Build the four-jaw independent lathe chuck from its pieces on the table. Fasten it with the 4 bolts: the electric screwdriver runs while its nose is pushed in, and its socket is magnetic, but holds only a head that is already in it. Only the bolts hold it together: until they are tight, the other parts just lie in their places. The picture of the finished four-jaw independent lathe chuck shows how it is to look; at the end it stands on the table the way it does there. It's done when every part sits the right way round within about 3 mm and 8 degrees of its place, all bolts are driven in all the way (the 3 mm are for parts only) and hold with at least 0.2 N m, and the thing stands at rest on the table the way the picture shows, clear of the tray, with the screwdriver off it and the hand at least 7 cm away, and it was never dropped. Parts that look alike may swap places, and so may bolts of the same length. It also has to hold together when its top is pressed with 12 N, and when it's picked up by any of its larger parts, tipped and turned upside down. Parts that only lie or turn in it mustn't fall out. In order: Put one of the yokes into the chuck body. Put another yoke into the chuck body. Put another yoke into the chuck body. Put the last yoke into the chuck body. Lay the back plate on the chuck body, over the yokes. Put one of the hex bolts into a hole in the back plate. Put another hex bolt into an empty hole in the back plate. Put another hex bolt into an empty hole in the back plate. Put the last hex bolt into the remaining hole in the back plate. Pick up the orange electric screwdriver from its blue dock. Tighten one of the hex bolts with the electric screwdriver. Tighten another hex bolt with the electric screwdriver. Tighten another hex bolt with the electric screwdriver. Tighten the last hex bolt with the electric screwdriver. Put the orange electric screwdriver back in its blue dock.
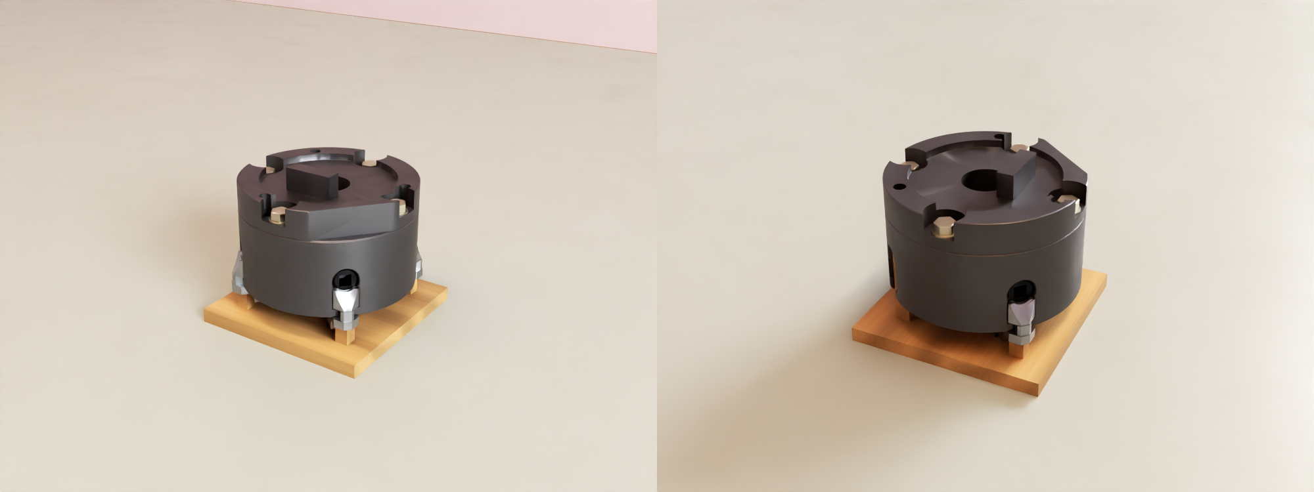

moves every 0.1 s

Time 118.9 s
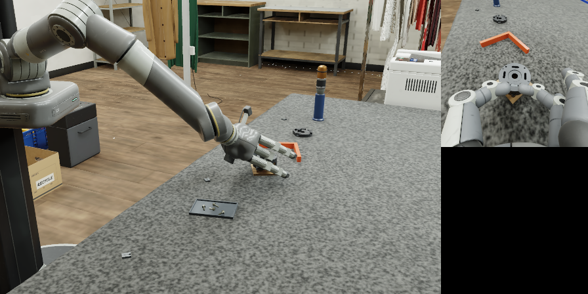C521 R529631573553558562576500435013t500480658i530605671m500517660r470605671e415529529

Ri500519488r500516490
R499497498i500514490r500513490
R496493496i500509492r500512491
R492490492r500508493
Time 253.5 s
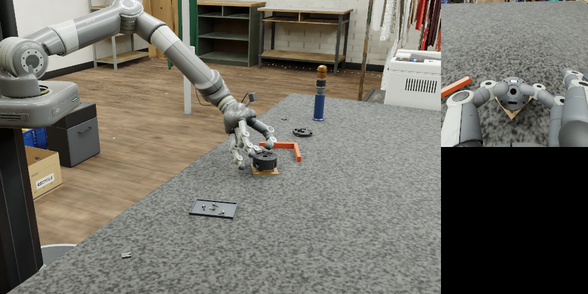C521 R534628578561558446434500425017t500478658i530600674m500518661r470601673e419537660

Rt500502499i500516489r500515490
R500500500i500513491r500511492
Rt500501500i500510493r500509494
Ri500506495r500507495
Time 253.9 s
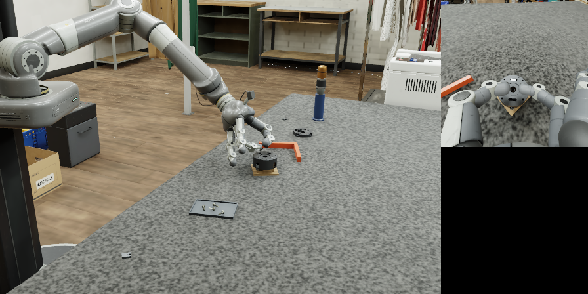C521 R533627579561558446433500425015t500480658i530622659m500518660r470621660e418537661

hold
Ri500502498
Ri500503497
hold
hold
Rr500502498
hold
Ri500504496
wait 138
R499500499501501501500
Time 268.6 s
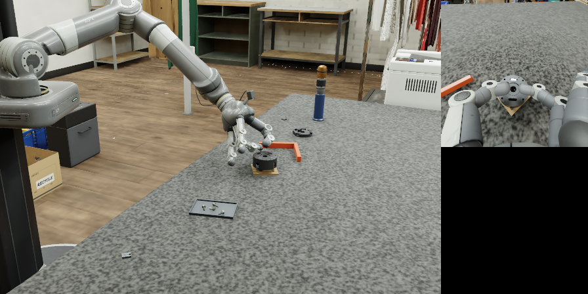C521 R533627579561558446433500425014t500480658i530622659m500518660r470623659e418537661

R495500492505504505500
R490499483511509510500
R484499472517514515500e521455447
R479500465521517518500
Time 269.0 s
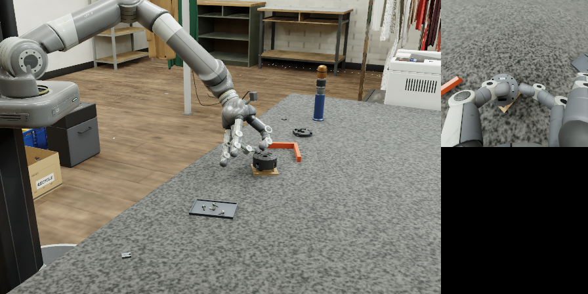C521 R528628572545573449424501435014t500480658i530622659m500518660r470623659e424525648

R478498461523518517500
R477497461523519515500
R474497460522520512500
R471498457520521509500
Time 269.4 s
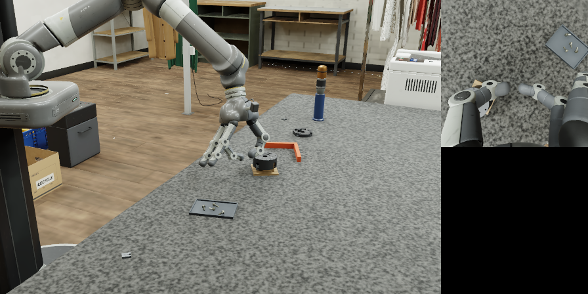C521 R517627555514594468408500460014t500480658i530622659m500518660r470623659e432514621

R469499455518522506500
R469500455516523504500
R468501455513523503500
R468502456510522501500
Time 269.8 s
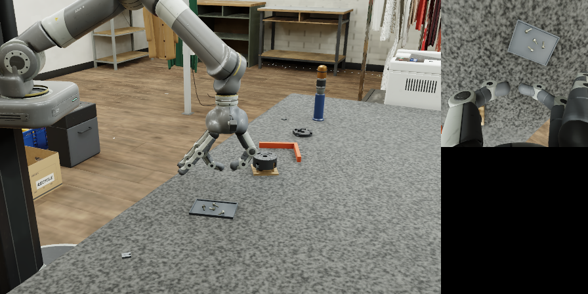C521 R504627538501599487401500490014t500480658i530622659m500518660r470623659e435513600

R469502458507521500500
R470501461505521500500
R469501460504521500500
R468502457504522500500
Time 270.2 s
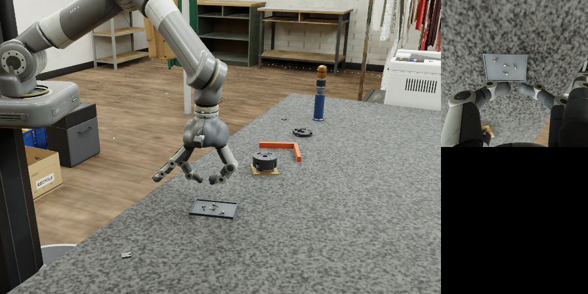C521 R490628520499600497403500523014t500480658i530622659m500518660r470623659e435513588

R468501456504522499500
R468501457504522498500
R467501457506522497500
R467501456508522496500
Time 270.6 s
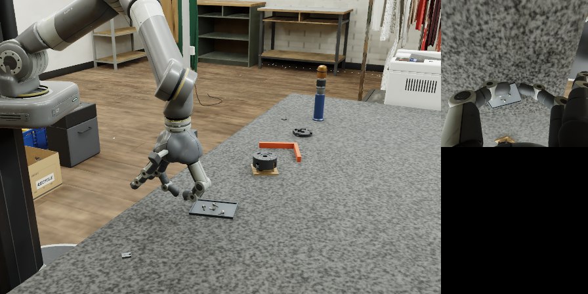C521 R476629501501600504416499555014t500480658i530622659m500518660r470623659e433514574

R466502456509522493500
R466503457510523490500
R467502459512522488500
R469501460512521485500
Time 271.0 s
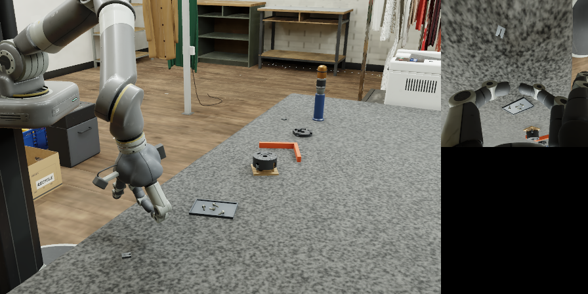C521 R460630480520596518444496583014t500480658i530622659m500518660r470623659e426516552

R470502462512520482500
R470503465511519480500
R478506474508514484500
R489509486504508491500
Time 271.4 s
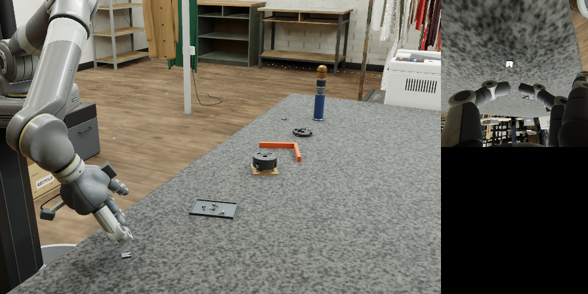C521 R448631465549584523467493594014t500480658i530622659m500518660r470623659e412519532

R498507496502503496500
hold
R499500499
hold
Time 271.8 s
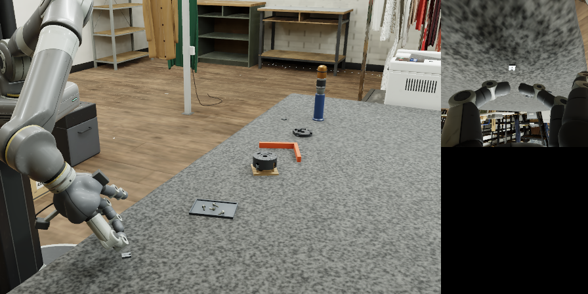C521 R447633464553582523469492595014t500480658i530622659m500518660r470623659e410521530

hold
hold
hold
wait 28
R500504500500501500500
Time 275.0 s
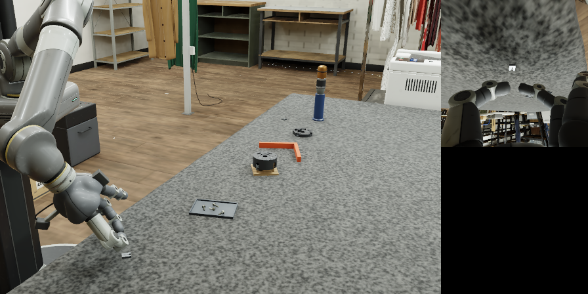C521 R447633464553582523469493595014t500480658i530622659m500518660r470623659e410521530

R501510500500502500500
R501517500500502500500
R500522500499503500500
R500519499
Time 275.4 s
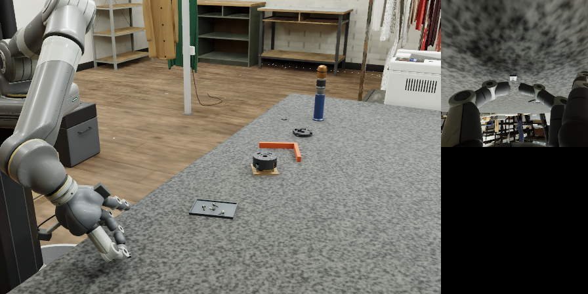C521 R447641464554582521473493596014t500480658i530622659m500518660r470623659e412524528

R500513500500502500500
R500508501
R500504501i500502498
Ri500502498
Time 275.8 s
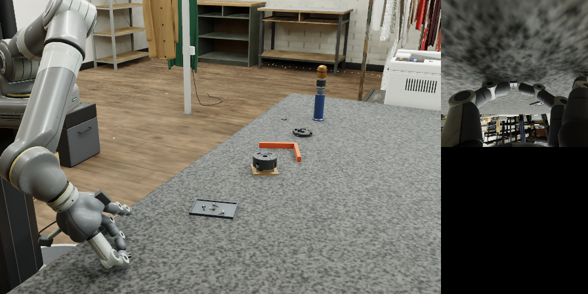C521 R447644464553582521474492596014t500480658i530623659m500518660r470623659e412527528

R500502501499500499500i500503498
Ri500503497
Ri500503497
hold
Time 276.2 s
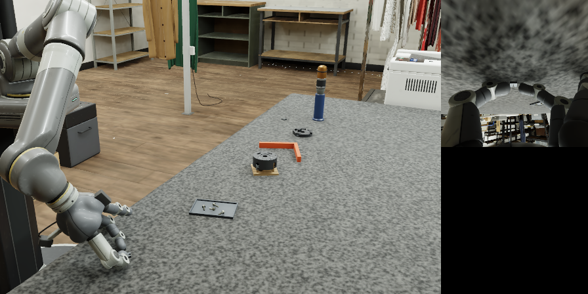C521 R447644464554582521474492596014t500480658i530625656m500518660r470623659e412527527

hold
hold
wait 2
Ri500499500
Rt500501499
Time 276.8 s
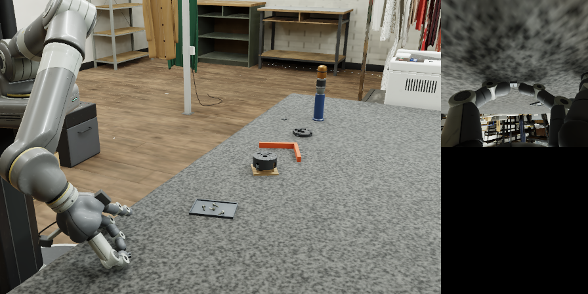C521 R447644464554582521474493596014t500480658i530626656m500518660r470623659e412527528

hold
Ri500498501
Ri500496503
Ri500497503
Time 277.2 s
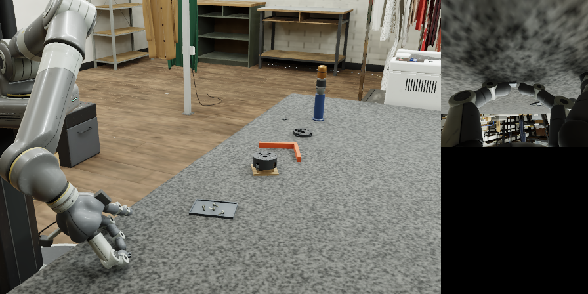C521 R447644464554582521474492596014t500481657i530624656m500518660r470623659e412527528

hold
Rt500500501
Ri500498502
hold
Rt500499500i500498503
hold
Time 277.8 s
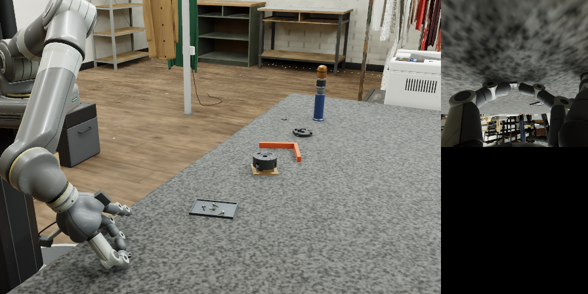C521 R447644464554582521474492596014t500481658i530625656m500518660r470623659e412527528

hold
Ri500499501
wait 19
Ri500499500
hold
Ri500499501
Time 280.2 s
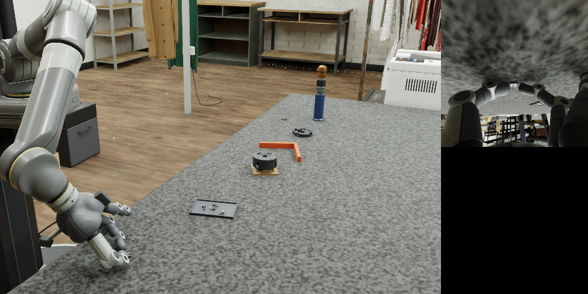C521 R447644464554582521474492596014t500480658i530625656m500518660r470623659e412527527

Ri500497502
hold
Ri500498502
Rt500501500m500499500r500502498
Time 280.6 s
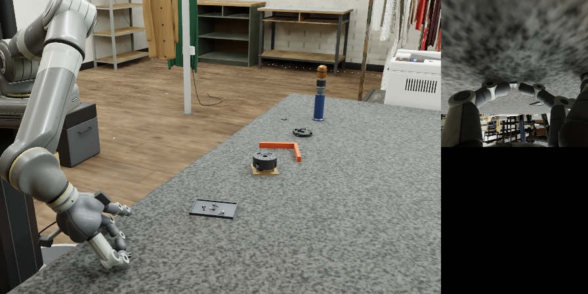C521 R447644464554582521474492596014t500480657i530625656m500518660r470623659e412527528

Rt500505500i500499501m500495500
Ri500499501
Rm500495500
Rt500504500m500495500
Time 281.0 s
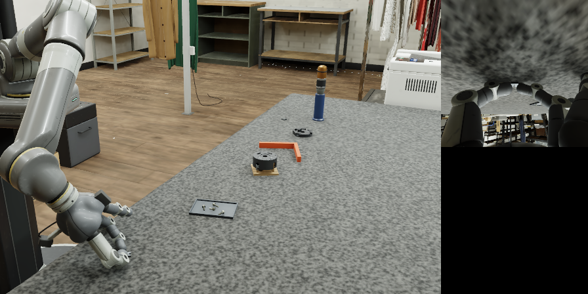C521 R447644464554582521474492596007t500484658i530625656m500514661r470622659e412527527

Rt500499500m500498499r500502498
Rt500501499i500494505m500496497r500499501
Ri500493506r500496503
Rt500503499i500493506m500495498r500495504
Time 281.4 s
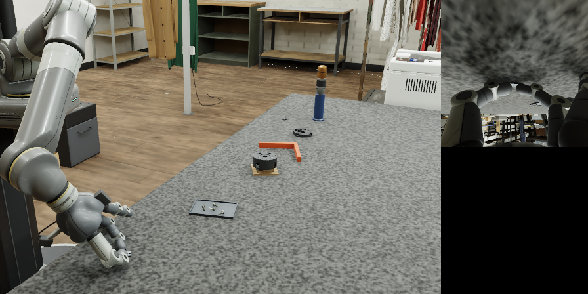C521 R447644464554582521474492596006t500483658i530624657m500513660r470620661e412527528

Ri500493506r500495504
Ri500493506r500494505
R501496499t500503498
R501490499i500493506r500498501
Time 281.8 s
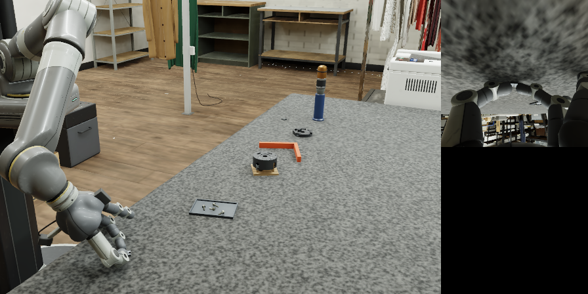C521 R447643464554582521474492596006t500483658i530620661m500513661r470613667e412527528

R500485499i500492506
R499484500i500492506r500501499
R500490500i500492506r500497502
R500496500i500492505r500495503
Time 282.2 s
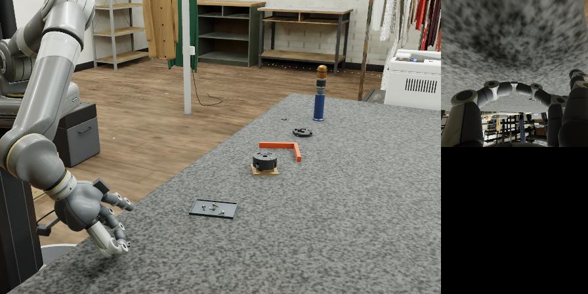C521 R447637463554582520474493596006t500484658i530611668m500513661r470612667e411523529

hold
Rr500497502
R500500500i500498501r500497502
hold
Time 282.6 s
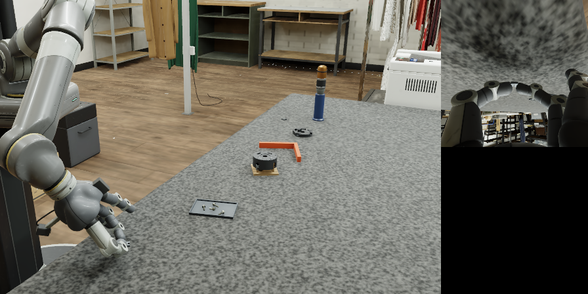C521 R447637463554582520474493596006t500484658i530606670m500513661r470607670e411522529

Rr500498501
hold
hold
hold
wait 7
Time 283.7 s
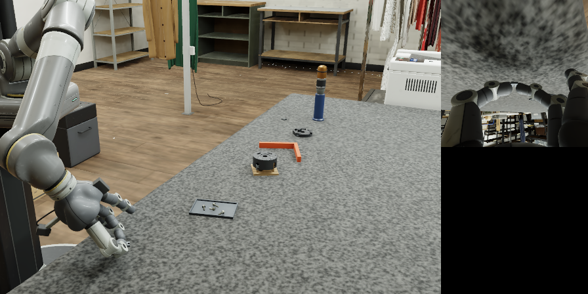C521 R447637463554582520474493596006t500484658i530606671m500513661r470605671e411523529

hold
hold
hold
hold
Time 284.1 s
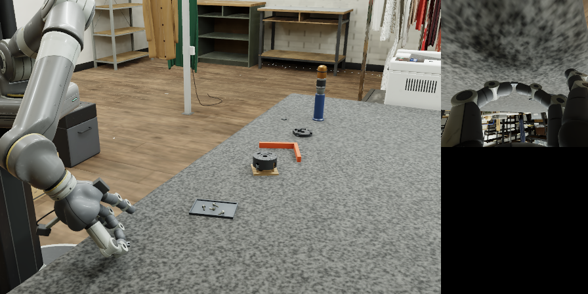C521 R447637463554582520474493596005t500484658i530606671m500513661r470605671e411523529

hold
hold
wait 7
Rt500503499
hold
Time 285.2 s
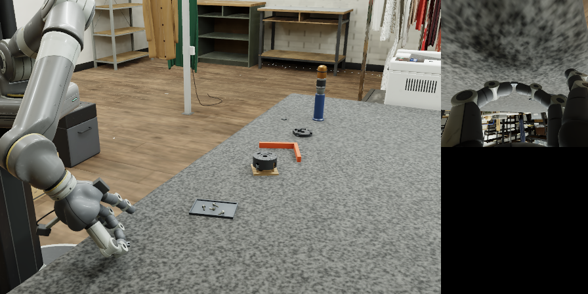C521 R447637463554582520474493596005t500484658i530606671m500512661r470605671e411523529

hold
hold
Rm500495497
hold
